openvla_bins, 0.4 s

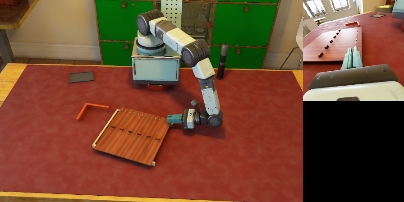R 92 89 1579, -95 4 30, 21 -63 75, 6. Camera 1129, -1 -77 -64

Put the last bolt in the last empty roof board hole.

128 130 129 128 128 128 1
